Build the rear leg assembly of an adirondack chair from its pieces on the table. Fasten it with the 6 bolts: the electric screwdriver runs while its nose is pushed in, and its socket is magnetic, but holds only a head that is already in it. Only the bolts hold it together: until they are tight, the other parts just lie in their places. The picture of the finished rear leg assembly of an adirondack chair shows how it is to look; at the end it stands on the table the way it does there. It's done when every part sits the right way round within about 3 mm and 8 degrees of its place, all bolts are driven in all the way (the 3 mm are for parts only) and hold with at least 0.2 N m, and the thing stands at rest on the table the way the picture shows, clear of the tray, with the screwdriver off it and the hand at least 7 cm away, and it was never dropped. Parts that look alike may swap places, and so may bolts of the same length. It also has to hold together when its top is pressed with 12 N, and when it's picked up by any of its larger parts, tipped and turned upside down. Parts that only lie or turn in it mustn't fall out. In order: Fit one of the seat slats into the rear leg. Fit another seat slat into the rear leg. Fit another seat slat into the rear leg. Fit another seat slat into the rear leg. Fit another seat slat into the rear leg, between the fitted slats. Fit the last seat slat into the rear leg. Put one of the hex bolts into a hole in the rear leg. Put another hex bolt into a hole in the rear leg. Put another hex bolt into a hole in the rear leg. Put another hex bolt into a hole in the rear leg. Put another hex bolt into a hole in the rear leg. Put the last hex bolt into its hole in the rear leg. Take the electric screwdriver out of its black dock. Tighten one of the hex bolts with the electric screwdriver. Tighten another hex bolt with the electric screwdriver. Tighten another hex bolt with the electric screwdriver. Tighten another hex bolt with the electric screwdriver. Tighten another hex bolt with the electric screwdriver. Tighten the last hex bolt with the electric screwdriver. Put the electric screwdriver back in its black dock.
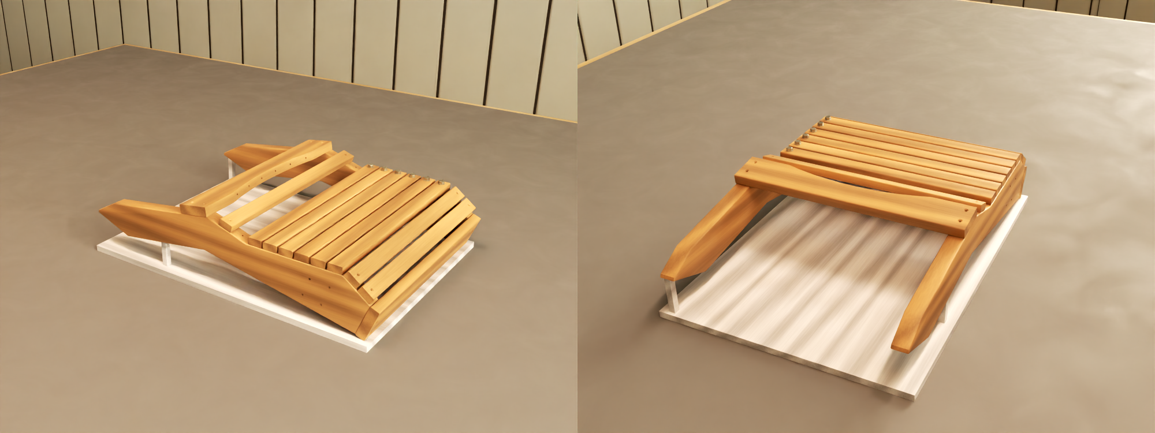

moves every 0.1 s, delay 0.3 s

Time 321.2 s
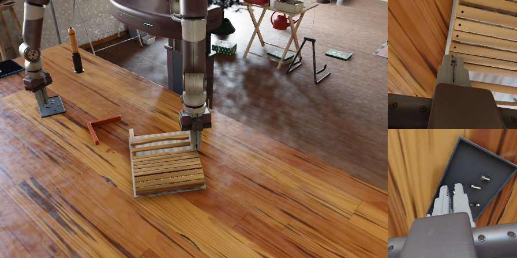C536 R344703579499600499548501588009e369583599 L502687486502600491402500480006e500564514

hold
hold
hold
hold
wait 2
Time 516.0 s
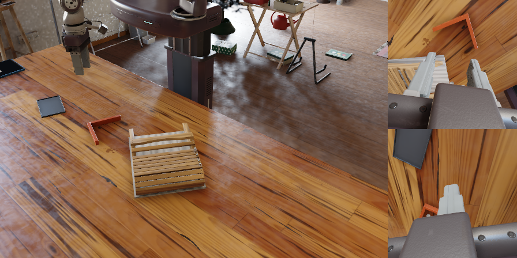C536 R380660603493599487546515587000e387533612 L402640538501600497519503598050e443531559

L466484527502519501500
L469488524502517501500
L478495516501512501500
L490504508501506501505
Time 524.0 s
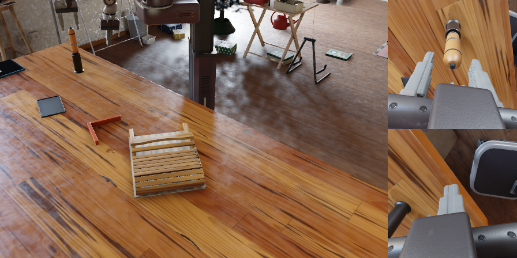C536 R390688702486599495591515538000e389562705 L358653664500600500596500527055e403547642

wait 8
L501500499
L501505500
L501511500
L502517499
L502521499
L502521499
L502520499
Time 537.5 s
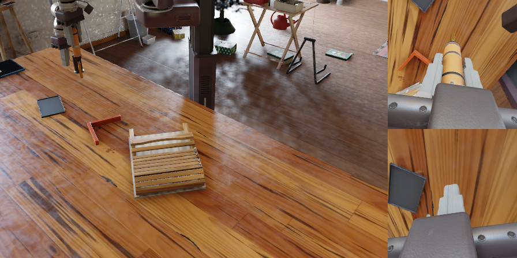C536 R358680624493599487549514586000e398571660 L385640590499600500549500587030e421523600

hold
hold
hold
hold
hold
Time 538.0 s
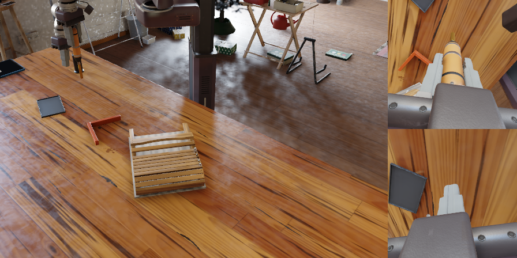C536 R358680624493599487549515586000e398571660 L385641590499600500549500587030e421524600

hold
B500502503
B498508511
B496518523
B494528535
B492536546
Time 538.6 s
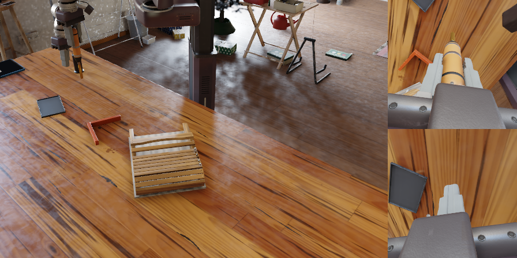C536 R359680622493599487548515586000e399571658 L386640588499600500548501588030e422524598

B489543556
B487549565
L502498500 B486554571
B485557576
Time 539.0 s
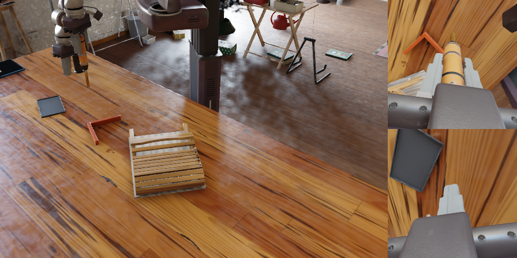C536 R373681588495599486534515593000e405571634 L405641559499600500533500594030e437523578

R501499501 B484559578
B484559577
B484558577
B485555573
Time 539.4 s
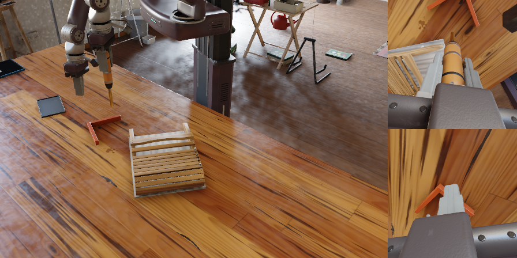C536 R399680549498599486515515598000e423571598 L436641527499600500514500599030e466523549

B487550566
B489545558
B491538549
B493529539
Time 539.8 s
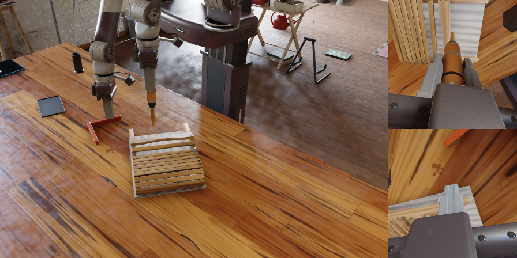C536 R435680513501599486494514599000e448571566 L476641499499600500493500600030e500523528

B495520527
B497511515
hold
hold
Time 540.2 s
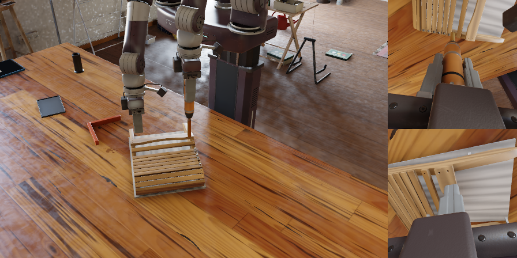C536 R458680497502599486482514597000e464571551 L501641488499600500481500598030e521524520

hold
hold
hold
hold
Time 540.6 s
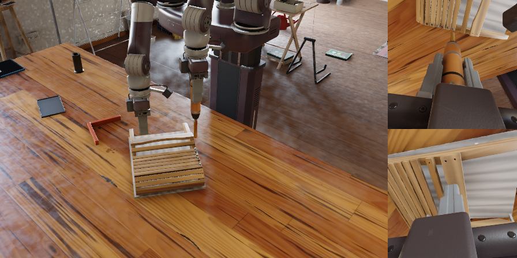C536 R459680497503599485481515597000e466571550 L501640488500600499480501598030e522524519

hold
hold
hold
hold
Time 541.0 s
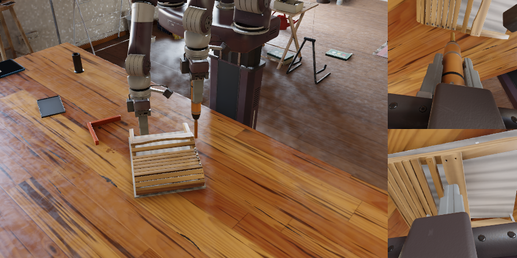C536 R460680496503599486481515597000e466571550 L502641488499600499480500598030e523524519

hold
hold
hold
hold
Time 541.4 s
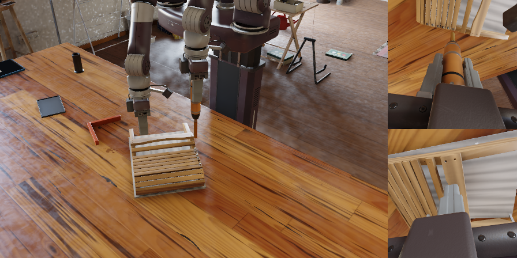C536 R459680496503599486481515597000e466571550 L502641488499600499480500598030e523524519

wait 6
R500500501 L500499502
R499508502 L499505502
R499516503 L498511501
R499516502 L498510501
R499512502 L499504502500500500500
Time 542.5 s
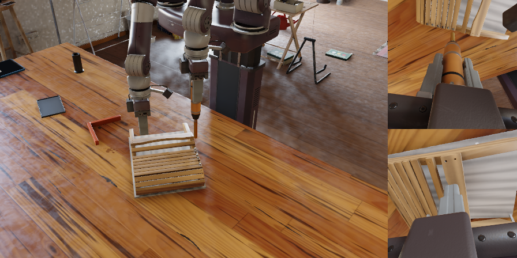C536 R459683497503599486481515597000e466573550 L502643488499600499480500598030e522524518

R500506502 L500500502
R500502502
hold
hold
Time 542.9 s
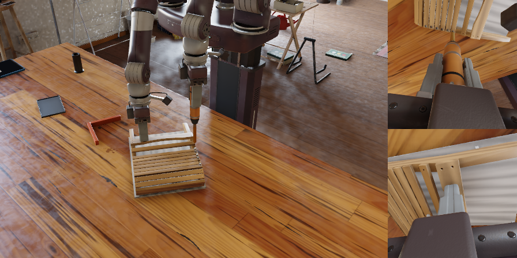C536 R459687497503599485481515597000e465577549 L501645488499600500480500598030e521526517

hold
hold
hold
hold
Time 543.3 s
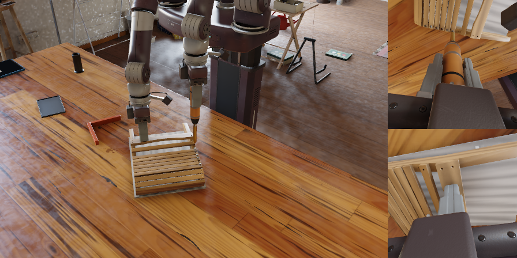C536 R459687497503599485481515597000e465577549 L501645488499600500480500598030e520527516

hold
hold
hold
hold
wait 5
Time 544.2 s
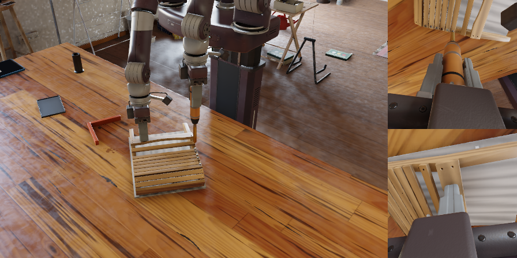C536 R459687497503599485481515597000e465577549 L501645488499600500480500598030e520527517

hold
hold
hold
hold
hold
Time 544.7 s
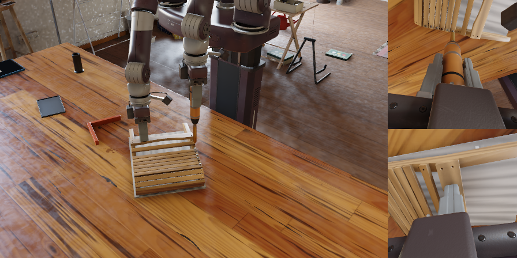C536 R459687497503599485481515597000e465577549 L501645488499600500480500598030e520527517

hold
hold
hold
hold
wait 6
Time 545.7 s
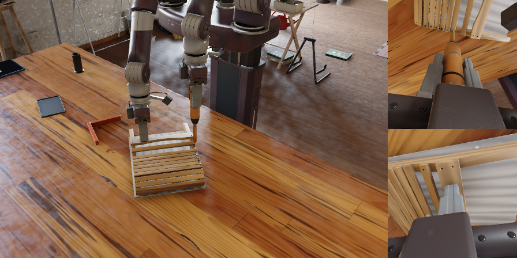C536 R459687497503599485481515597000e465577549 L501645488499600500480500598030e520527517

hold
hold
hold
hold
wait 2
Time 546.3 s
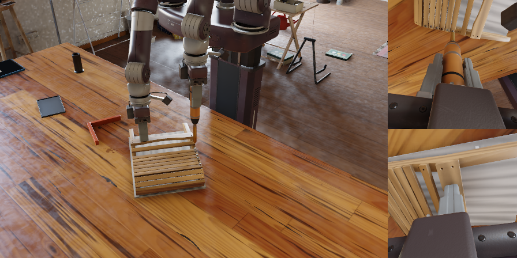C536 R459687497503599485481515597000e465577549 L501645488499600500480500598030e520527517

hold
hold
hold
hold
hold
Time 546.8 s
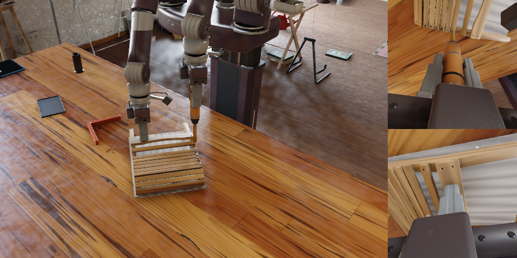C536 R459687497503599485481515597000e465577549 L501645488499600500480500598030e520527517

L500500501
L500506501
L501511501
L501511501
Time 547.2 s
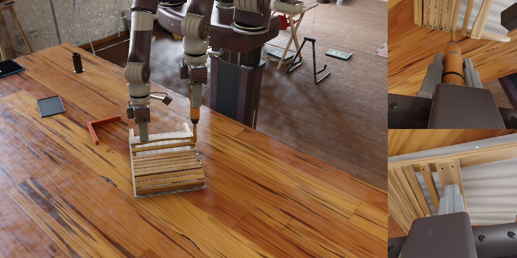C536 R459687497503599485481515597000e465577549 L501645488499600500480500598030e520527516

L501508501
L500503501
hold
hold
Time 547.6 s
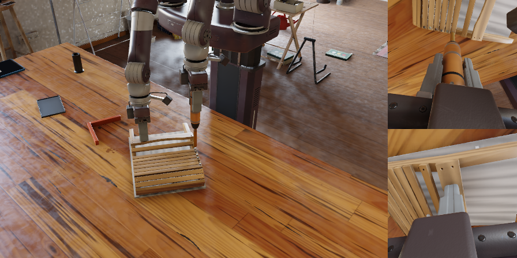C536 R459687497503599485481515597000e465577549 L502650488499600500480500598030e519530514

hold
hold
hold
hold
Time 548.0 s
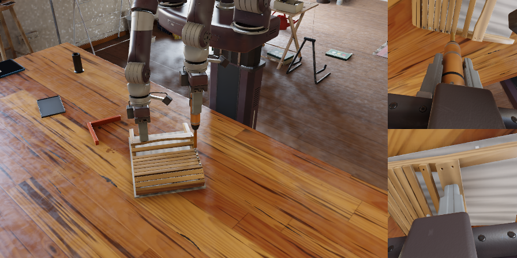C536 R459687497503599485481515597000e465577549 L502650488499600500480500598030e519530514

hold
hold
hold
hold
hold
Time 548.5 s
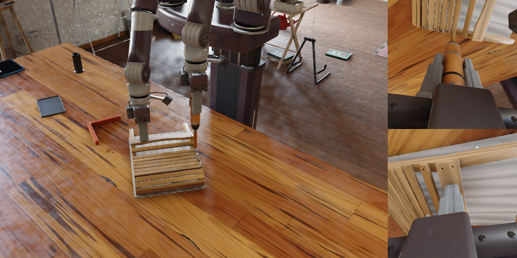C536 R459687497503599485481515597000e465577549 L502650488499600500480500598030e519530514

hold
hold
hold
hold
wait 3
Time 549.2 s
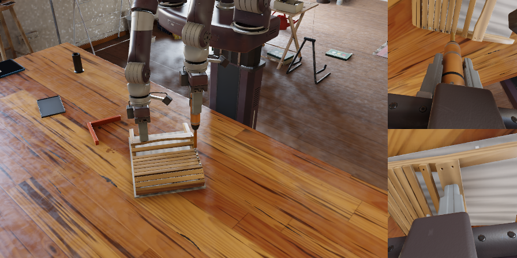C536 R459687497503599485481515597000e465577549 L502650488499600500480500598030e519530514

hold
hold
hold
hold
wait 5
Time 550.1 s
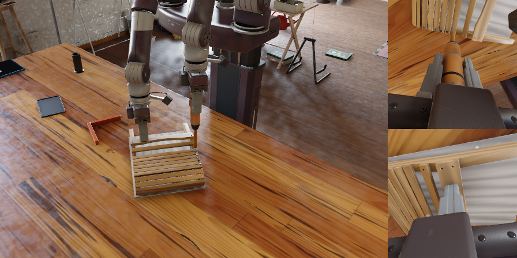C536 R459687497503599485481515597000e465577549 L502650488499600500480500598030e519530514

hold
hold
hold
hold
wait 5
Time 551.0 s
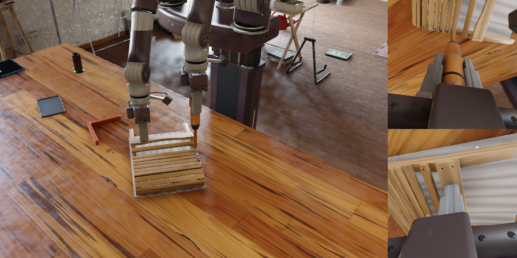C536 R459687497503599485481515597000e465577549 L502650488499600500480500598030e519530514

hold
hold
hold
hold
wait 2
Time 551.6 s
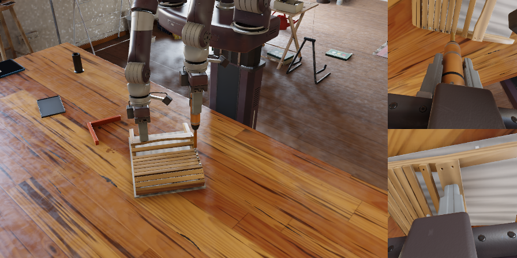C536 R459687497503599485481515597000e465577549 L502650488499600500480500598030e519530514

hold
hold
hold
hold
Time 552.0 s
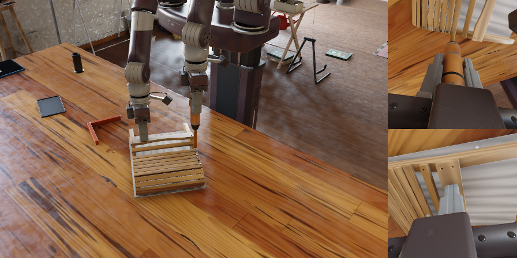C536 R459687497503599485481515597000e465577549 L502650488499600500480500598030e519530514

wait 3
L500499501
L500501502
L499502502
L499502502
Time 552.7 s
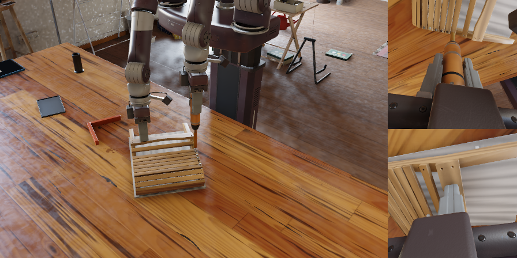C536 R459687497503599485481515597000e465577549 L502651488499600500480500598030e519530514

L500502501
L500503501
hold
hold
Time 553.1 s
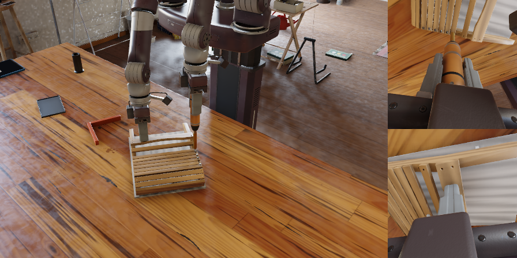C536 R459687497503599485481515597000e465577549 L501652488499600499480500598030e518531513

L500502501
hold
hold
L500501502
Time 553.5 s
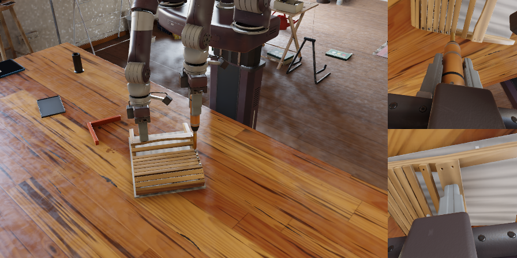C536 R459687497503599485481515597000e465577549 L501652488499600500480500598030e518532513

L500502502
L500502501
hold
hold
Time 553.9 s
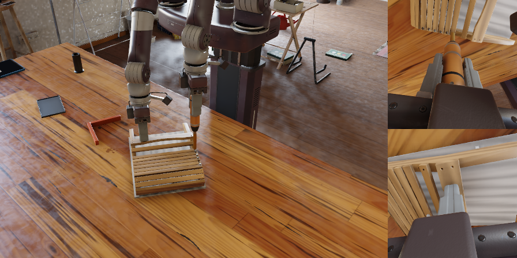C536 R459687497503599485481515597000e465577549 L501652488499600499480500598030e518532513

L500502501
hold
hold
L500502501
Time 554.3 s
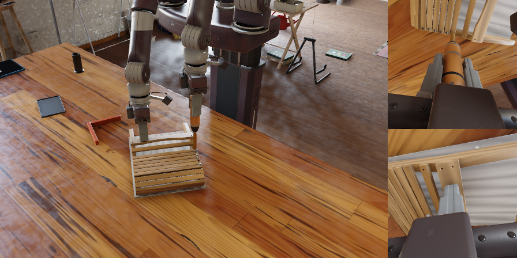C536 R459687497503599485481515597000e465577549 L501653488499600500480500598030e518532513

hold
hold
hold
hold
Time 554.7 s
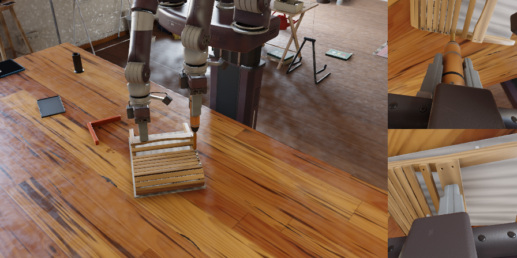C536 R459687497503599485481515597000e465577549 L501653488500600500480500598030e518532512

hold
L500502501
hold
L501502500
